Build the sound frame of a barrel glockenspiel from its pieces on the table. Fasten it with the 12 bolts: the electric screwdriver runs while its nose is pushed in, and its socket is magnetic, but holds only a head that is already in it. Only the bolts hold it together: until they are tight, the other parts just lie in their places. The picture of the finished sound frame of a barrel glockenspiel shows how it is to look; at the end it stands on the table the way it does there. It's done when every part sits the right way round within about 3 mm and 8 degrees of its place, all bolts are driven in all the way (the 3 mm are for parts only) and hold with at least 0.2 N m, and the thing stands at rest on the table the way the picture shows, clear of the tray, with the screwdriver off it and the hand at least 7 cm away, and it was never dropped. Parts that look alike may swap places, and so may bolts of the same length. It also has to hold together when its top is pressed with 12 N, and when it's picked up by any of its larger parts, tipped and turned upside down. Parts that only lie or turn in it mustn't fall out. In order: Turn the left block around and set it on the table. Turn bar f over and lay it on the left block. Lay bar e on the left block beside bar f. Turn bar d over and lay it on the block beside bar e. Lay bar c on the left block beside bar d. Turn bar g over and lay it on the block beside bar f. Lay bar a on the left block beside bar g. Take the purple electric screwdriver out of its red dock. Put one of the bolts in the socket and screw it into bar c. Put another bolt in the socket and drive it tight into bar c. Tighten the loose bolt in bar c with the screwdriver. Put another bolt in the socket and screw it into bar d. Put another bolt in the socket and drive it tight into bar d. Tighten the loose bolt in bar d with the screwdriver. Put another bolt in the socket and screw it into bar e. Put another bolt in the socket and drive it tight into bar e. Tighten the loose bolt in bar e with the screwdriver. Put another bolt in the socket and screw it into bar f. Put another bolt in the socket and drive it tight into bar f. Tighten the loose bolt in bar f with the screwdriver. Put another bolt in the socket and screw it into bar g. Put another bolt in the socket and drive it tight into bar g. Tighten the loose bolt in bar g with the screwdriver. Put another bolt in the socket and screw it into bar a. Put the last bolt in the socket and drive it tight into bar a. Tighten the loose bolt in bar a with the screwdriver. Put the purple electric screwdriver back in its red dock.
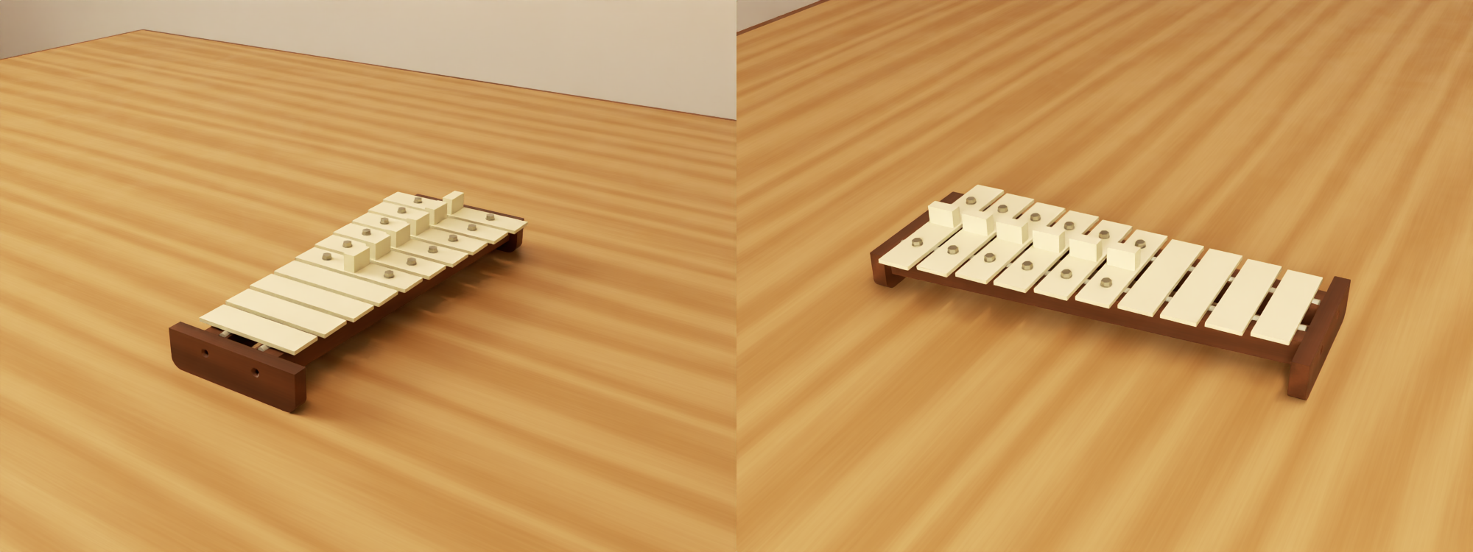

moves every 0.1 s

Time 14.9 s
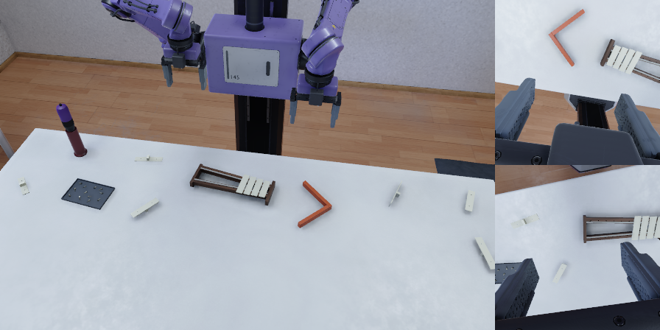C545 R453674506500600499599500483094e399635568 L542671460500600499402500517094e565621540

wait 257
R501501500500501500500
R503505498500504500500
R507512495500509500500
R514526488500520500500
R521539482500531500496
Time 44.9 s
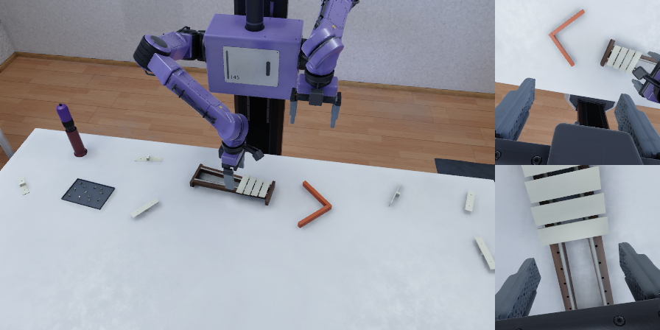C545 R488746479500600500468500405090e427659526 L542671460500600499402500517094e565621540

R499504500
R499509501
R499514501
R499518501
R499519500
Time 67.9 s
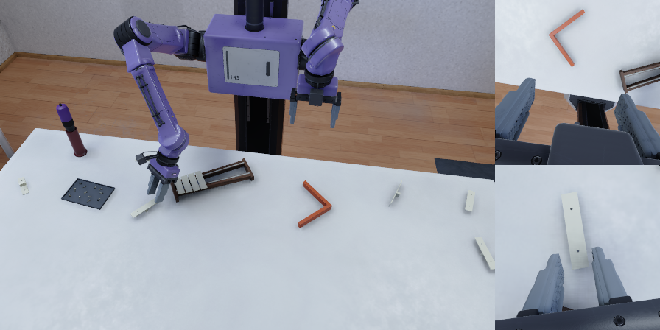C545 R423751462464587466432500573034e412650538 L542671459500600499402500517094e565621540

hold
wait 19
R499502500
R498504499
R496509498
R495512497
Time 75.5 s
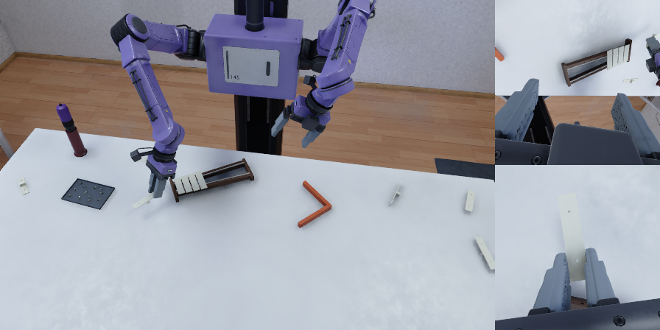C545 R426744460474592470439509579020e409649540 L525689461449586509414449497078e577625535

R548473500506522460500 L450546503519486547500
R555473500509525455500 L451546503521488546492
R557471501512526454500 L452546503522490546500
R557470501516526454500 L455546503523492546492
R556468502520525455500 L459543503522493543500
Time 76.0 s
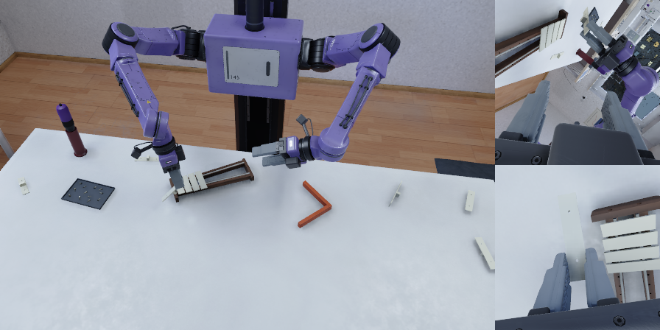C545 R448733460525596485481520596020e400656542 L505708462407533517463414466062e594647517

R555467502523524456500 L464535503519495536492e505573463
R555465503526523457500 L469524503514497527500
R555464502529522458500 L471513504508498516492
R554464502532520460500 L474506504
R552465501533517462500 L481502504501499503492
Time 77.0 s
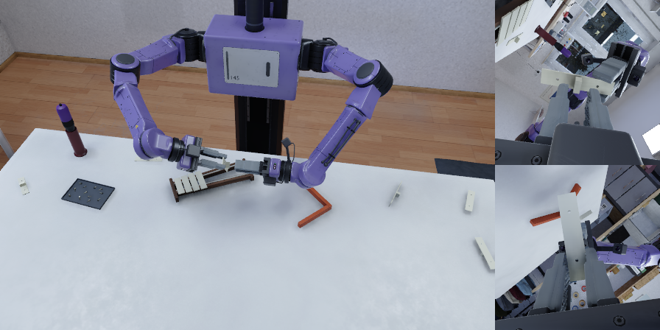C545 R482710461590542509515451586020e401678534 L490716464401501516491413451022e592669505

L500499501500500500496
hold
hold
L500500500
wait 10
L499500500
L497500500
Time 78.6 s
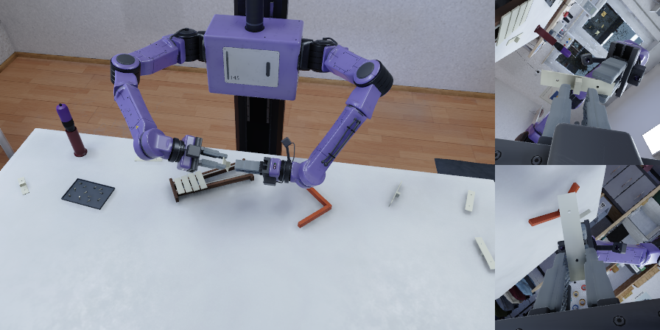C545 R482710461591542509514450585020e401678533 L490716464401501516491413451018e592669505

L493500501
L488500501500499499500
L485501502
L484500502499499499500
L486500502
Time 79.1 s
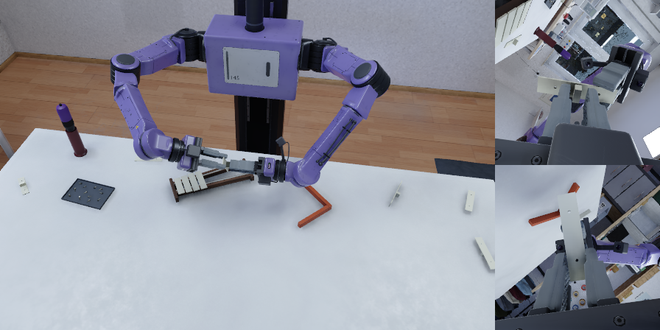C545 R482710461591542509514450585020e401678533 L485717465401502516491413451018e589669504

hold
L496500501
hold
hold
hold
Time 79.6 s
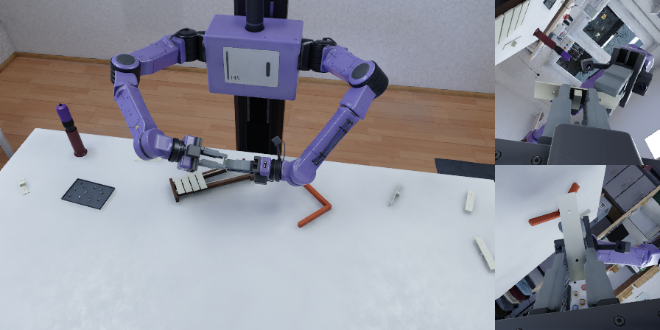C545 R482710461591542509514450585020e401678533 L483716465401502515491413452018e588669503

L500499500500500500482
hold
hold
hold
L500500500
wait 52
R500500501500500500515
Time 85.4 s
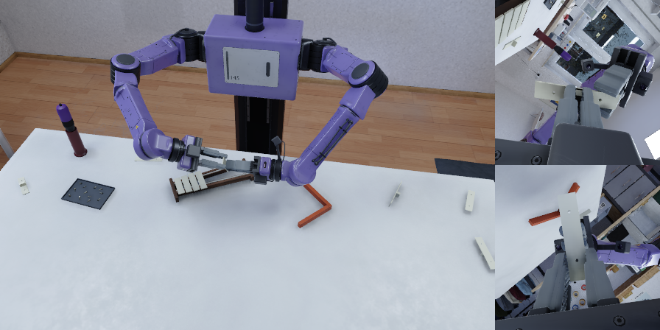C545 R482710461591542509514450586020e401678533 L483716465401502515491413451007e588669503

R500500501500500500514
hold
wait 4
R498498500
R494496500
R485493499
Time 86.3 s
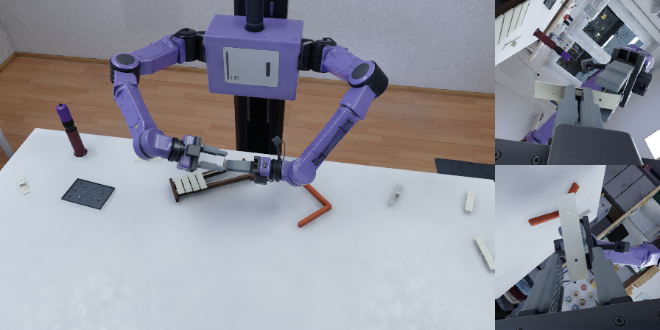C545 R482710461591542509514450586034e401678534 L483716465401502515491413452007e588669503

R477491500498499501500
R470496505492496504500 L499500501500500499500
R466504513484492508500 L499501501498500498500
R462514524475486513500 L497504505491501493500
R460519531470482516500 L496507508484501489500
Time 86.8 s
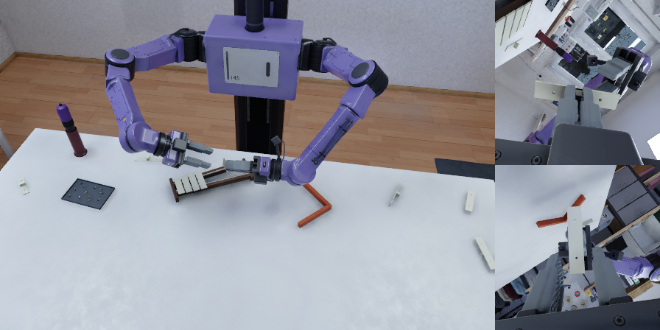C545 R470710464587549509511465593034e395675539 L483717465401505515488412454007e587667503

R469515526476485513500 L496507508485501490500e503489504
R482509516e487499514 Le514508502
Le523525500
Le525533500
Le523535501
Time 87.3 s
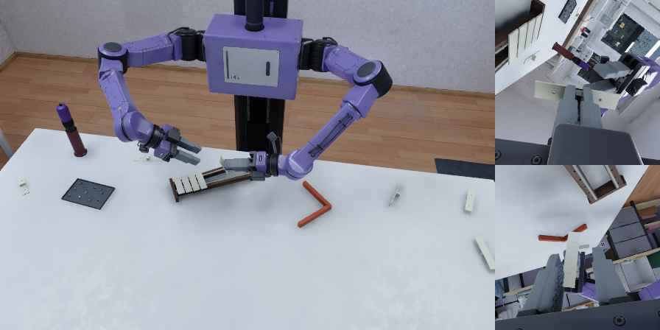C545 R462713470579560508501486599034e389674545 L482719467402516515480408466007e592670504

Le520535502
R500500501500500500484 Le517535503
R490506509493494505500 L499504503492502494500e510518503
R475516522481484511500 L496511509479505485500
R460524535472475517500 L493516516468509477500
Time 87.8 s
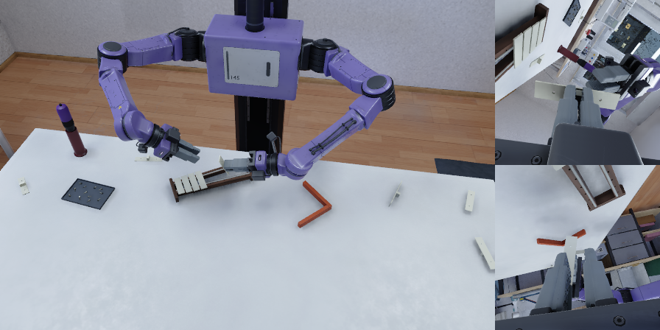C545 R460716473576565508496493600018e388674547 L482721468404522515474407473007e598680505

R451527542468469520500 L491519521462512472500
R448527543469466522500 L492521521461516470500
R449527542472463523500 L495522519463519469500
R449527541475461524500 L497522518465523469500
R447527541477459524500 L498521517468526468500
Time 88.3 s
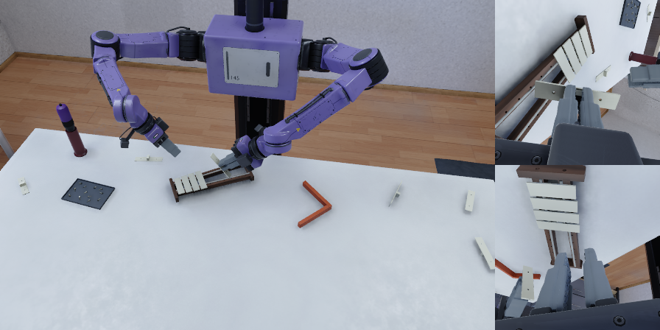C545 R439727490549587505447525581018e378673564 L478729476426566512440427531007e585657507

R446526541480458524500 L498520518471528468500
R446525541483457524500 L497519518474530467500
R448524540487457524500 L497518518477532467500e432472518
R449524539490457524500 L497517517480534466500
R457524534494463521500 L497516516485533468500
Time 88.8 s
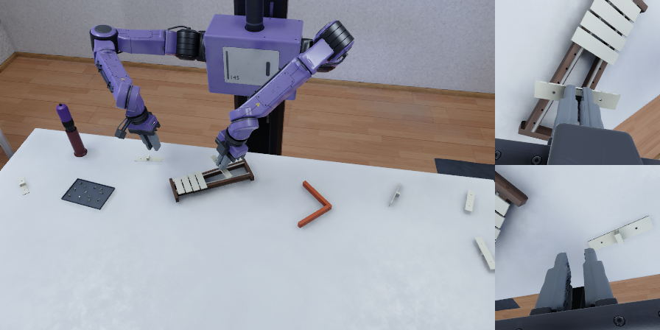C545 R417737507516599501405515529018e373677582 L477737483469595505442477578007e557642514

R468524525497472517500 L498516515489530471500
R481525516499482511500 L499517512493522478500
R491526507 L500520507496514487500
R497524503 L501519503
R499518501 L501516501
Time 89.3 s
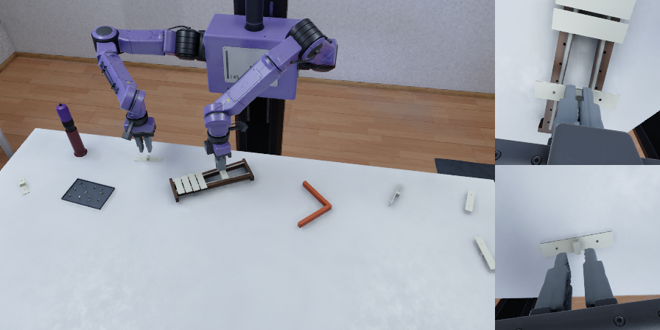C545 R408748514500600500400500502018e372682589 L477744488498600499465500594007e540644517

R500511501 L501510500
hold
L500502501
R500500500 L500501501
hold
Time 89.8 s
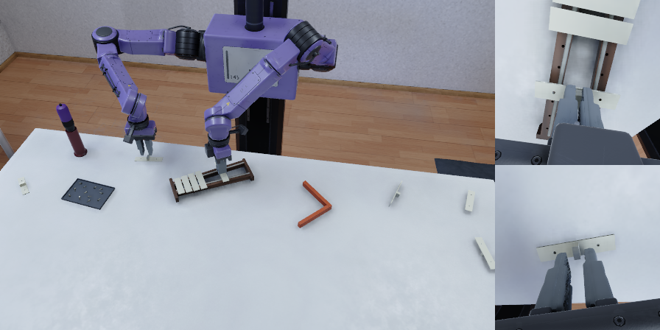C545 R408751514500600500400500502018e372682588 L477747488498600499465500594007e539645517

hold
L500500500
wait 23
L500500500500500500506
R500501500
R500503500 L500500500500500499500
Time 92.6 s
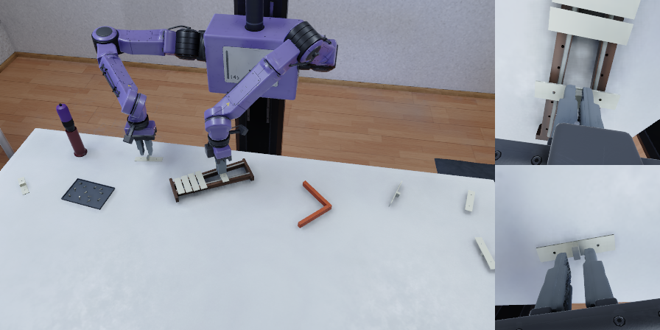C545 R408751514500600500400500502018e372682588 L477747488498600499465500594007e539645517

R500508499 L500502499
R501513499 L500505499
R501516498 L501506499
R502515498 L501506499
R501510499 L501505499
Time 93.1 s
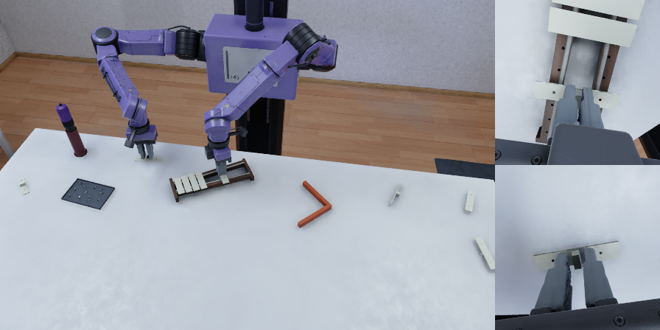C545 R408756514500600500400500502018e372682586 L477749487499600499465500594007e538646516

R501505500 L500503500
R500502500
hold
hold
R500500500500500500496
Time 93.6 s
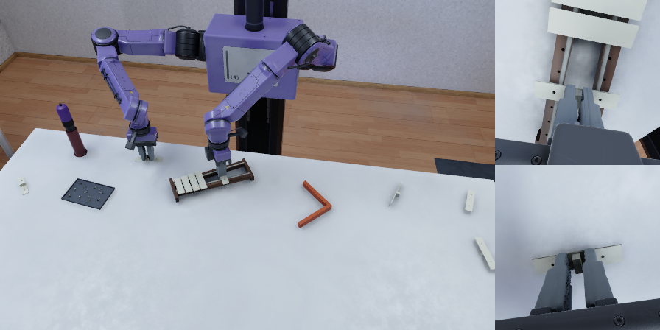C545 R408757513500600500400500502018e372682586 L477750487499600499465500594007e538646516

L501501500
R500499500500500500496
hold
R500499500500500500497 L500500500
hold
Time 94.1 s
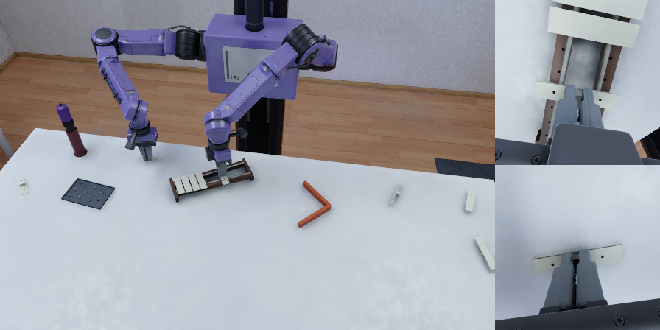C545 R408757513500600500400500502007e372682586 L477750487499600499465500594007e538646516

R500500500500500500497
hold
hold
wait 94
R501499501 L500500500500500500514
R501495501 L500500500500500500509
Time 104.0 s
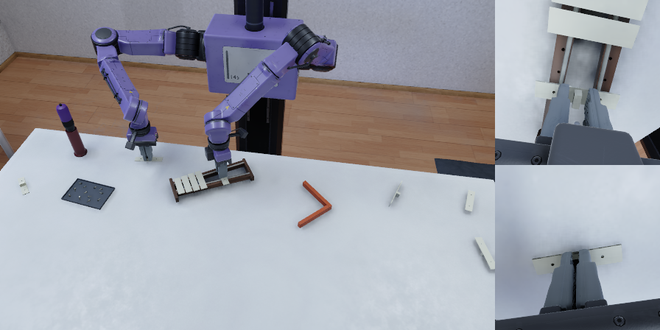C545 R408757514500600500400500502007e372682586 L477750487499600499465500594020e538646516

R501489501
R501478501
R505471499500504500500 L501498500
R513468494500513500500 L501495500
R525468488500524500500 L501490500
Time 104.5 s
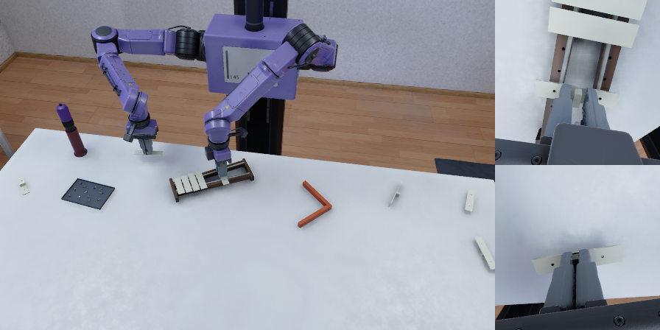C545 R411747513500600500401500510007e372681587 L477749487499600499465500594016e538646516

R538468481500535500500 L502483499
R548468476500544501500e512473455 L507478496499497500500
R553469475500549501500 L519478491497492500500
R556470475500550500500 L533481485495486500500
R556471475499551500500 L548484478492481501500
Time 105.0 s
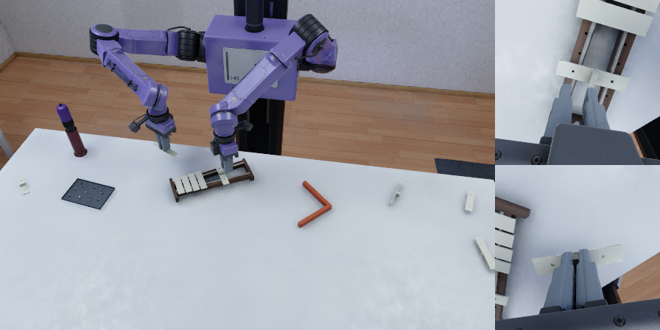C545 R431735503499600500426499568007e377670569 L484742484499600495456504590016e543641519

R552472476499547500500 L559486474490477501500e529470516
R543476480499539500500 L565486471489475502500
R531481485499528499500e516491474 L567486470489474503500
R518489491500517499500 L567487470489474504500
L566487470489474504500
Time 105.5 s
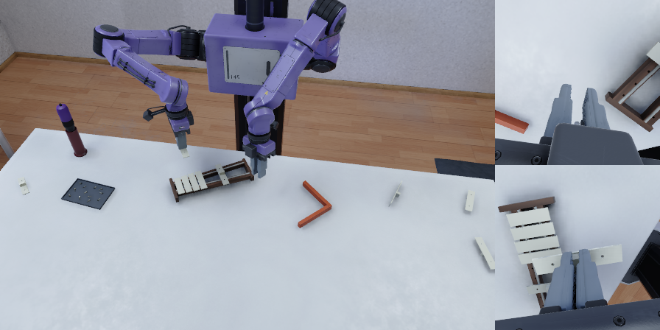C545 R445726496499600500465499593007e385664555 L511736472499598480427513567016e555629527

L565488470489474505500
L565487470489474506500
L565486470489475507500
L565485470488475507500
L565486470488475508500e519494512
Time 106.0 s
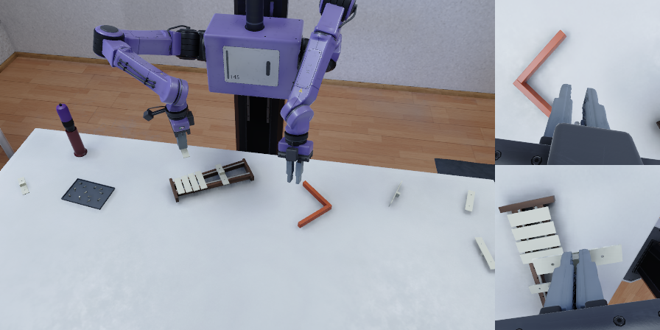C545 R446726496499600500465499594007e386664554 L538731460500593464407513533016e564624534

L565486470488475509500
L565486470489476510500
L561487473490478510500
L550489477491482508500
L536492484493486506500
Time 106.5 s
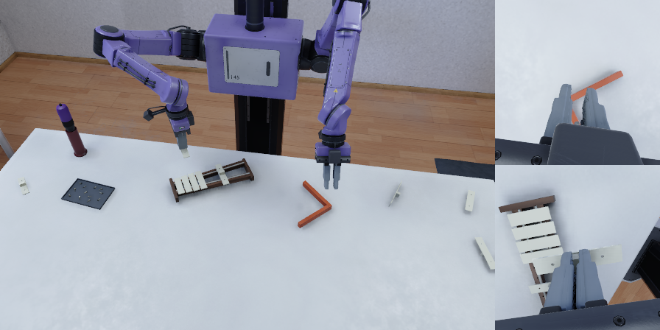C545 R446726496499600500465500594007e386664554 L562725449501587451400502501016e573623537

L521496491
R499500500 L510498496
L503499498499499500500
hold
L500500500
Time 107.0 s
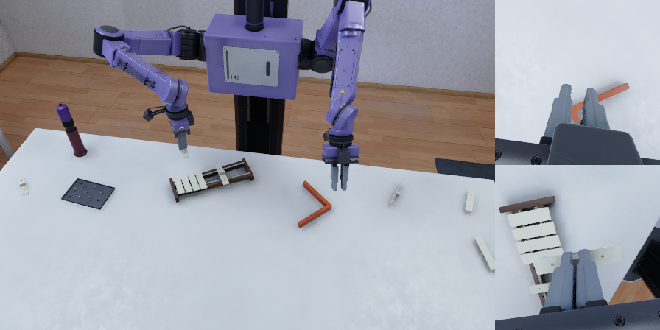C545 R445726496499600500465500594007e386664554 L566725447502586449400500496016e574623537

hold
hold
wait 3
B500500499
R499500501 L498500500 B500500495
R496500503500501500500 L494500498500501500500 B499500489
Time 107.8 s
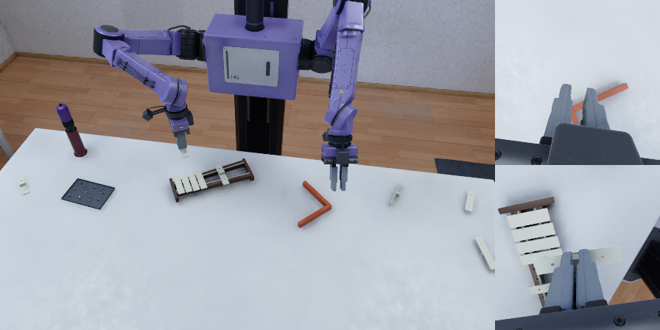C545 R445726496499600500466499594007e386664555 L565725446502586449400500497016e573623537

R492500505500502500500 L488500496500502500500 B499500481
R488499508500503500500 L482499495500503500500 B499500474
R486499510500504500500 L478499494500504500500 B499500467
R486500510500504500500 L477499493500504500500 B498500460
R487500511500504500500 L477500495500505500500 B498500453
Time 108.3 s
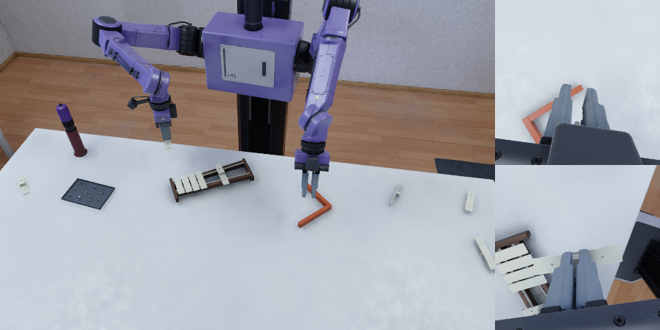C545 R429726509499600500482500598007e380665573 L539725440494586450401500513016e565624529

R487500512500504500500 L478499496500504500500 B498500447
R488500512500504500500 L478499497500504500500 B497500442
R490500512500504500500 L480500498500504500500 B497500437
R492499511500504501500 L481500500 B497500432
R492499511 L482499501500503501500 B497500427
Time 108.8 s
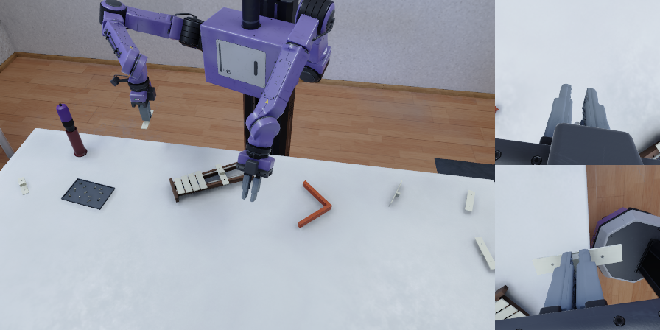C545 R408726535499600500510500599007e376667609 L495725439480586454408500540016e546625518

R493500510500503500500 L483499502500503501500 B496500423
R494500510 L485499503500503500500 B496500420
R496500510500502500500 L488500503499503500500 B496500418
R498499508500502500500 L490500503 B497500415
R499499507 L491500503500502500500 B496500413
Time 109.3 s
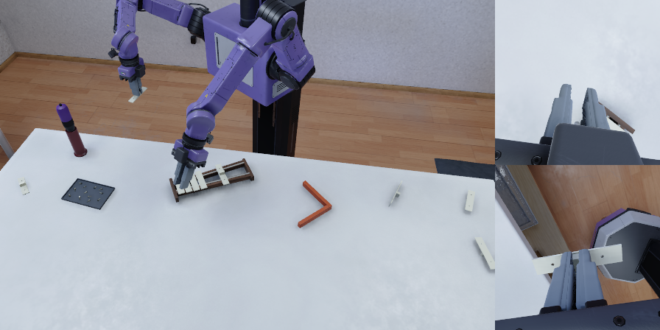C545 R393726574499600500542500591007e387668653 L444725454465586462427500568016e519626512

R499499506500502500500 L492499503 B496500412
L495499503500501500500 B496500412
R500499503 B496500412
B496500413
R500500500 B496500415
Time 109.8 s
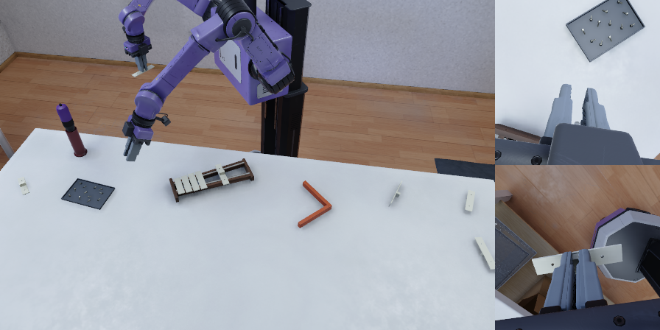C545 R392726614500600500569500572007e412669692 L401725485455586476453500588016e491626515

R500500498 L502500499 B496500417
R500500497501499500500 L504500497 B496500419
R500499495 L505500495500499500500 B497500422
R499499493500498500500 L506500493500498500500 B497500427
R498499491500498500500 L506500490 B497500432
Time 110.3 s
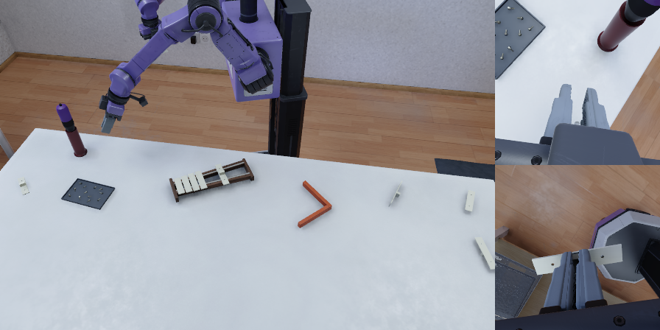C545 R401726646500600501586499551007e442668716 L375725519451586489478501598016e470626525

R497500490500498500500 L507500488500498500500 B497500436
R497500490500497500500 L508499487500497501500 B497500441
R495500489 L508500486500497500500 B497500447
R494500488500497500500 L508500484500497500500 B497500453
R493499487500497500500 L508500482500497500500 B498500460
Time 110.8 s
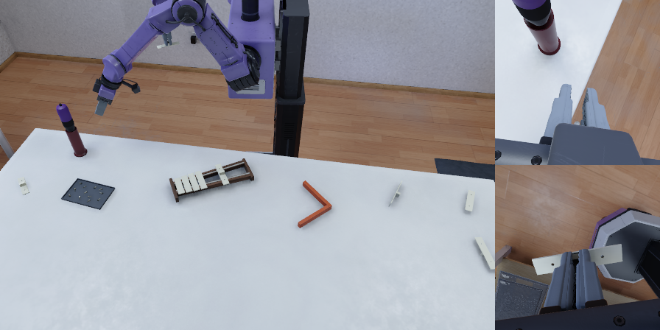C545 R411726663500600501593499537007e465667726 L365725542449586497494500600016e458625534

R493499486500496500500 L508500480500496500500 B499500467
R492499486500496501500 L508500479500496500500 B499500474
R491500485500496501500 L508500479500496500500 B499500481
R491500485500496500500 L509500478500496500500 B499500488
R491500485500496500500 L509500478500496500500 B499500495
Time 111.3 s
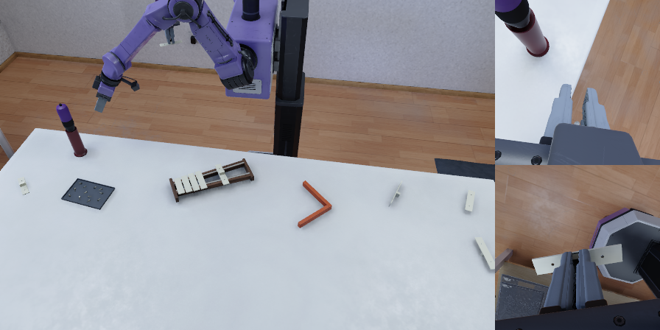C545 R413726665500600501594500535007e471665726 L364725545449586498496500600016e455624537

R491500486500496500500 L508500478500496500500 B491500499
R493500487500496500500 L507500482500496500500 B477500500
R498498490 L508498487 B462500500
B450500499
B444500499
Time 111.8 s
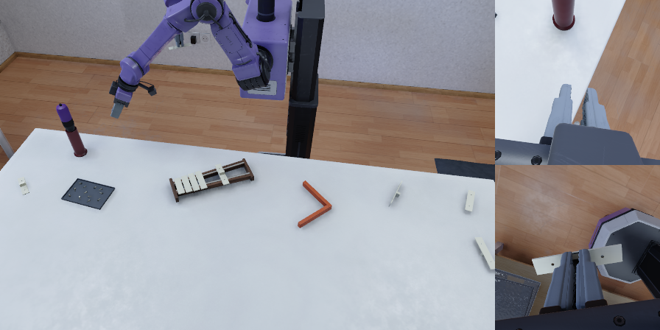C545 R427726658500600501592499539007e480663721 L384725536449586496492500600016e472623533

B444500498
B450500499
B461500499
R498501500 L499502499 B476500500
L498502499
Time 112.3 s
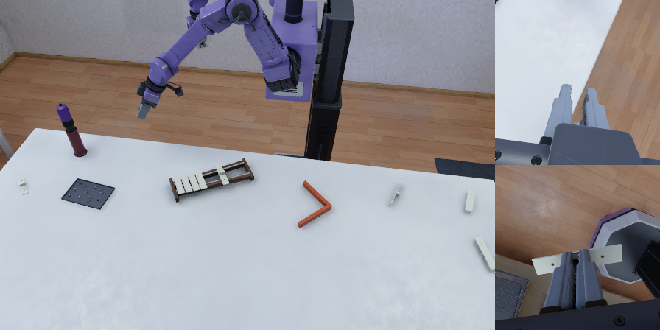C545 R449726656499600501592500539007e503663718 L405724534448586496492500600016e494623531

R495502499 L498503497500499499500 B499500506
R494502495500498499500 L500502493 B502500513
R494500489500497500500 L506500486500497500500 B501500522
R495498485500496500500 L510499480500496500500 B501500528
R494498484500496501500 L511499478500496500500 B501500535
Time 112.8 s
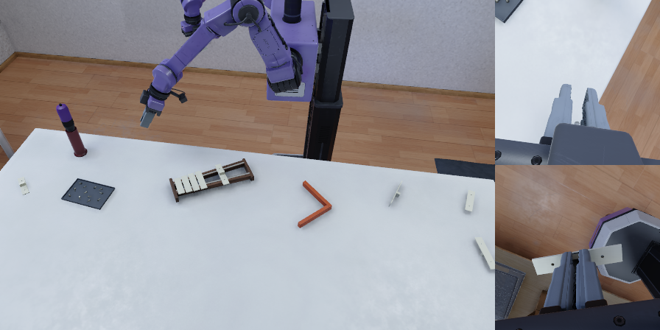C545 R442726646500600501588500547007e495663713 L410725520450586491483500598016e499622527

R493500485500496500500 L510500479500496500500 B502500541
R493501485500496500500 L510501481500496500500 B503500547
R494500485500496500500 L512500482500496500500 B503500553
R496499485 L513499483500496500500e509498492 B503500559
R497499485500497500500 L514500484500497500500 B503500564
